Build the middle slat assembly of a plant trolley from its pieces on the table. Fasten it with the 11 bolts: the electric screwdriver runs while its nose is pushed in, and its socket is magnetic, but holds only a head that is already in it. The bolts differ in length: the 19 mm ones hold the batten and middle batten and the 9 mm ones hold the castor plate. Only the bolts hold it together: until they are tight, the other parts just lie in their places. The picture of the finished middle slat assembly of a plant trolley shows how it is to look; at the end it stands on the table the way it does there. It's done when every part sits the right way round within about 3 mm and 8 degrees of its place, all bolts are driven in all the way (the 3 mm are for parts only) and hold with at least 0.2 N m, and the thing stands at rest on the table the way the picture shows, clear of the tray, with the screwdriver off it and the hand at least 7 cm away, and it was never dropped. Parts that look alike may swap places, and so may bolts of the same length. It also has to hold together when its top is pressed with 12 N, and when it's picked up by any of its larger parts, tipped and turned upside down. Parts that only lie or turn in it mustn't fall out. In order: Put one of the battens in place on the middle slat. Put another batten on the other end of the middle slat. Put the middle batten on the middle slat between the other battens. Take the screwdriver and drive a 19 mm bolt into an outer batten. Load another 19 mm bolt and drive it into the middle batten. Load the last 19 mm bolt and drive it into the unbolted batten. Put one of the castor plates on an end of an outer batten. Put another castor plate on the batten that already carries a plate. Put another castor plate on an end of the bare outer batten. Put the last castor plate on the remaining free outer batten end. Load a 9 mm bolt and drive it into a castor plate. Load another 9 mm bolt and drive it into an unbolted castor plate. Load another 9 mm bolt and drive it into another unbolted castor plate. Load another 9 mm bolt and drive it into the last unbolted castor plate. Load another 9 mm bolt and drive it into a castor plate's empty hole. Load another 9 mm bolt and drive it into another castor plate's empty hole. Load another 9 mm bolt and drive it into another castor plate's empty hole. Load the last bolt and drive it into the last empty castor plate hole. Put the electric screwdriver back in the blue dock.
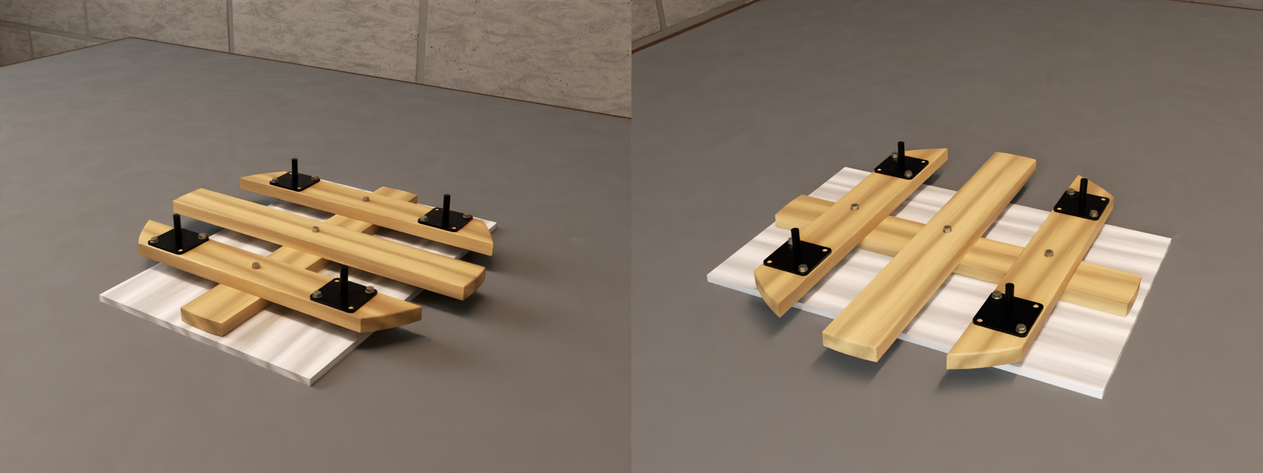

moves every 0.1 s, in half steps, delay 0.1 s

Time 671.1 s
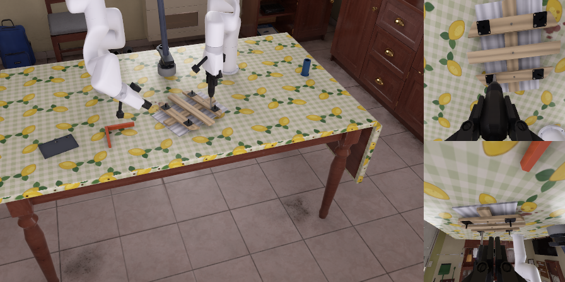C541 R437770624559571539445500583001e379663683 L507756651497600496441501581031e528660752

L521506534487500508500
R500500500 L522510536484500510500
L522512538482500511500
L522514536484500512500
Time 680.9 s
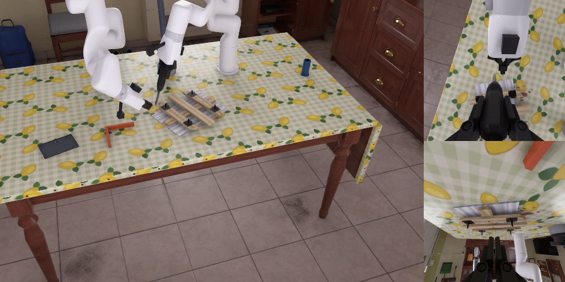C541 R438770623561570538446500584001e379664681 L455732626471594481443499582031e522664732

R520500477501510496500
R511500485501508496500
R507498490
R504500493
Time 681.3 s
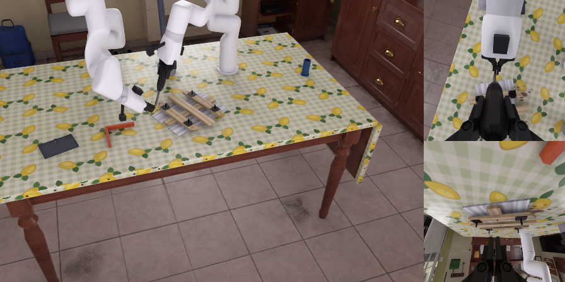C541 R441770619565568535451501587001e380664679 L455731626471594481443499582031e522664732

R503498497
R503494499
R501494503
hold
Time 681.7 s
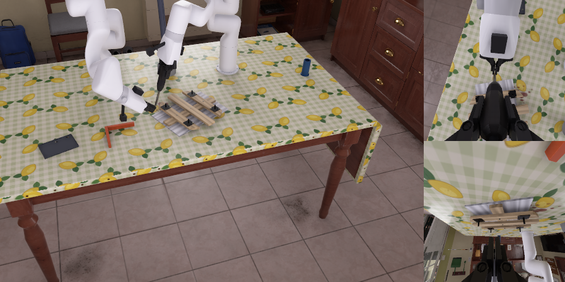C541 R442770618565567535452501588001e380664679 L455731626471594481443499582031e522664732

R501496503
hold
R500496500
hold
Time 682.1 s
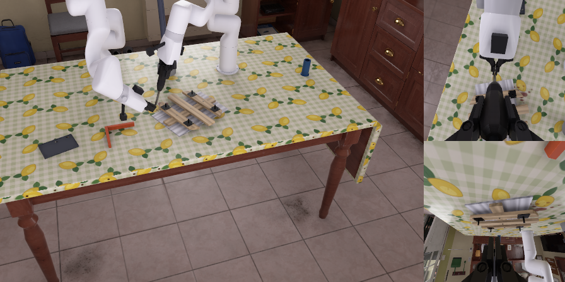C541 R442769618565567535452501588001e380664679 L455731626471594481443499582031e522664732

hold
hold
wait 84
R502500501500502500503
hold
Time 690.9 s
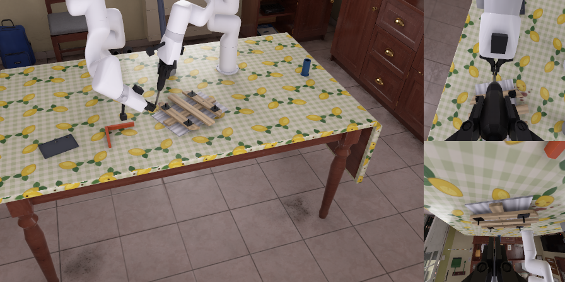C541 R442769618565567535452501588001e380664679 L456731626471594481443499582031e522664732

R498500499
R485498493
R469498484
R447500475497498503500
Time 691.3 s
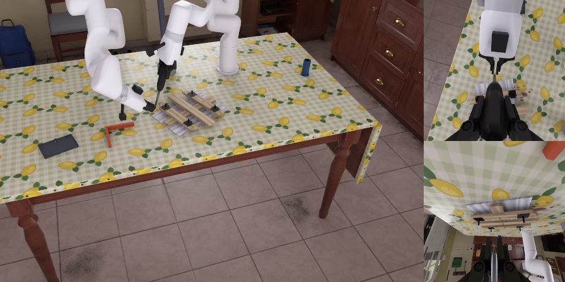C541 R439769617565568534453502588008e379664679 L455732627471594481443499582031e522664732

R427506473491496508508 L501498503
R406510473485494516500 L505500512501500498500
R392514477481492521500 L513502527501500496500
R386520481478490524500 L523506553504500493500
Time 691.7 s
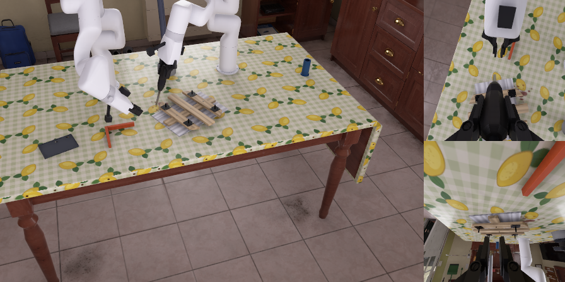C541 R424770612559575530450504586016e377664680 L456732628472594481443500582031e522663733

R388522482477490526500 L533510575507500490500
R391524479479490527500 L538514592508500488500
R388522478478490529500 L543518604509500486500
R390522483481490528500 L543522605509500486500
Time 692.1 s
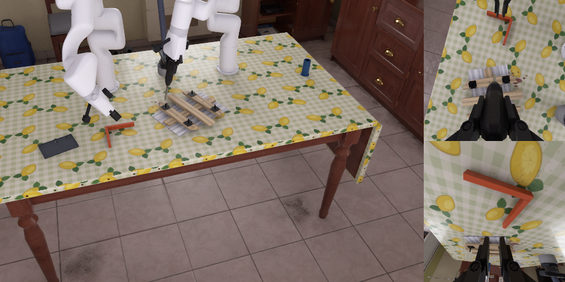C541 R401775608543588522443508582016e375663684 L463734644479597485443500582031e524661744

R388518484479488527500 L543522605510500487500
R391520487480488529500 L546518602510500487500
R395518486480488529500 L544518600511500485500
R391520487480488529500 L542522595509500486500
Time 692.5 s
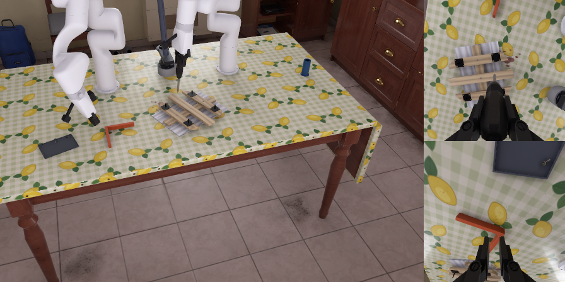C541 R379779605524597511435507576016e373662686 L472739665489599491443500582031e528660762

R385520485483490528500 L535530584508500488500
R390524484483490528500 L525542556507500492500
R403530482485490527500 L512548529
R432542491490492520500 L503542511
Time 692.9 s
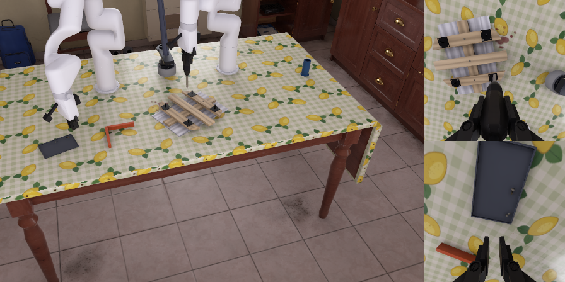C541 R356783602504600500429503570016e371662686 L478746680496600496443501582031e531662774

R462544494494494513500 L499528504
R484540497 L497514501
R499530497 L500508500
R503516499
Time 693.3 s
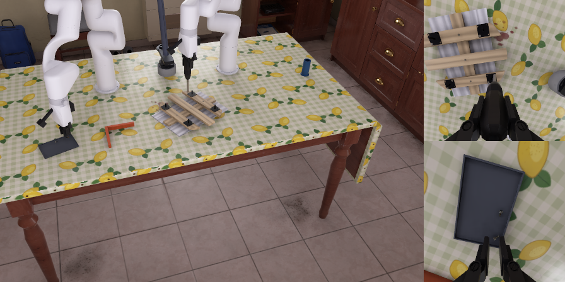C541 R349791600497600497426500567016e370664680 L479752681496600497443501582031e530662773

R500508500 L500498500501500498500
L500498500
hold
hold
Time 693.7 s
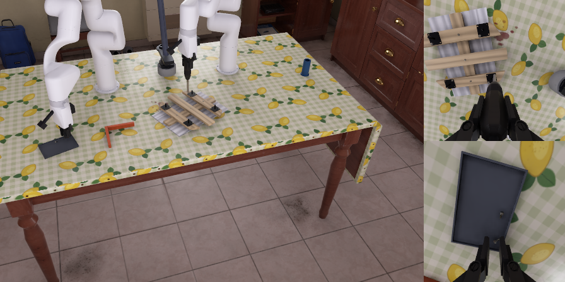C541 R349793600497600497426500567016e370664678 L478752681497600497443501582031e530662772

hold
hold
hold
hold
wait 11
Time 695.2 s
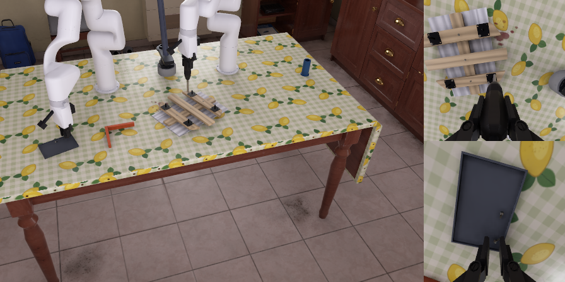C541 R349793600497600497426500567016e370664678 L478752681497600497443501582031e530662772

hold
hold
hold
hold
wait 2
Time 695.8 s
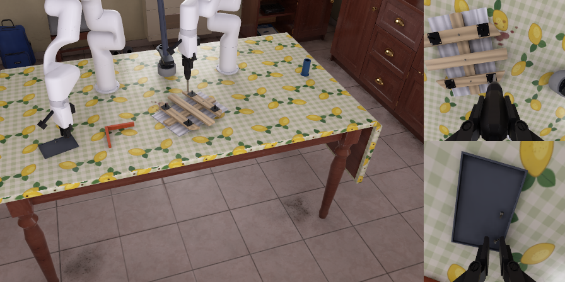C541 R349793600497600497426500567016e370664678 L478752681497600497443501582031e530662772

hold
hold
hold
hold
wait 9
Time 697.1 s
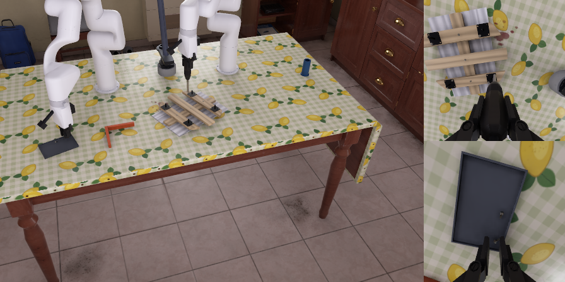C541 R349793600497600497426500567016e370664678 L478752681497600497443501582031e530662772

hold
hold
R502504501497504501500 L500500500
R502510501497510501500 L501502503
R501514503498510499500
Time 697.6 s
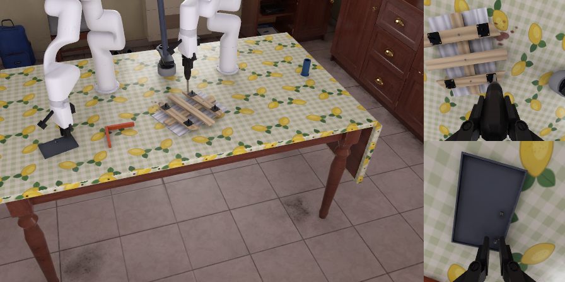C541 R349793600496600496427500568016e370664678 L478752681497600497443501582031e530662772

R498512499500506500500
R503510497 L500500500
R509506490500502500500 L500502500
R512502487 L500502500
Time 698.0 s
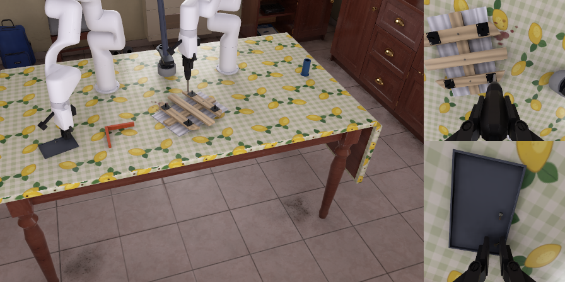C541 R349796600496600496430500571016e371665676 L479752681497600497443501582031e530662773

R512500487 L500502500
R512500489 L500504500
R507500492 L500504500
R506500495 L500502500
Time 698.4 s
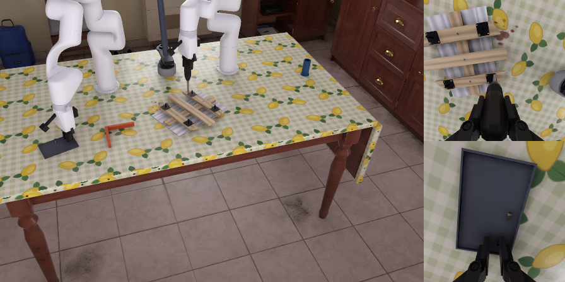C541 R351796598496600496431500572016e371666675 L479753681497600497443501582031e530662772

R503500499
hold
hold
hold
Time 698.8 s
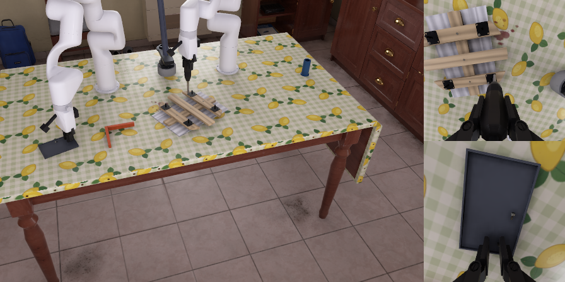C541 R352796597496600496431500572016e371666674 L479754681497600497443501582031e530661772

hold
hold
hold
hold
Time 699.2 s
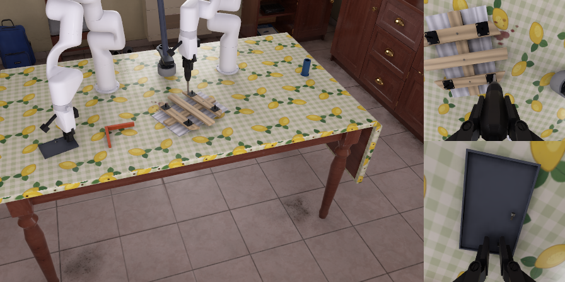C541 R352796597496600496431500572016e371666674 L479754681497600497443501582031e530661772

hold
hold
hold
hold
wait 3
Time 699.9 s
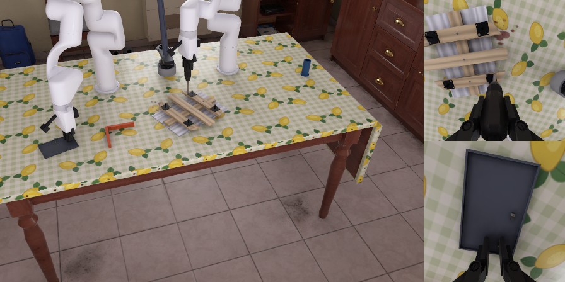C541 R352796597496600496431500572016e371666674 L479754681497600497443501582031e530661772

hold
hold
hold
hold
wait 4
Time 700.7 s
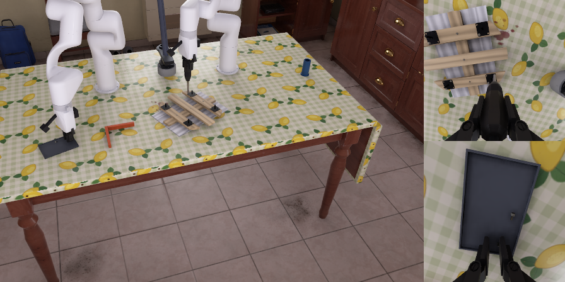C541 R352796597496600496431500572016e371666674 L479754681497600497443501582031e530661772

hold
hold
hold
hold
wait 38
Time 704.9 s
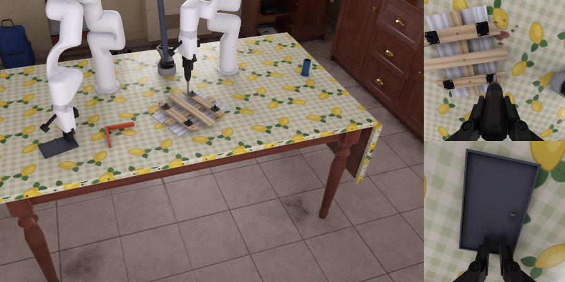C541 R352796597496600496431500572016e371666674 L479754681497600497443501582031e530661772

hold
hold
hold
hold
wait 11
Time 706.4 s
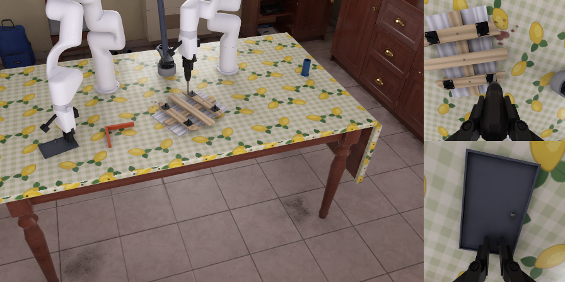C541 R352796597496600496431500572016e371666674 L479754681497600497443501582031e530661772

hold
hold
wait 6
R500494500 L500500500
R500484500500504500500 L500504500
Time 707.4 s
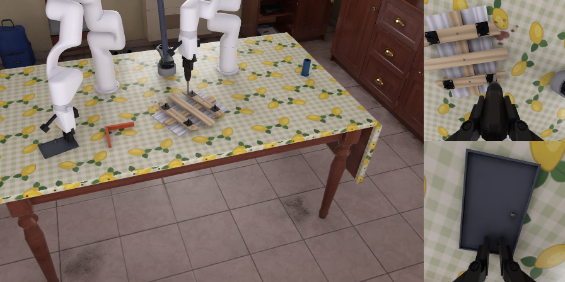C541 R352796597496600496431500572016e371666675 L479754681497600497443501582031e530661772

R497480501501514503508 L500508500
R497486503503528503500 L500508500
R497494503505536504500 L500510500
R495496503505540504500 L501510503
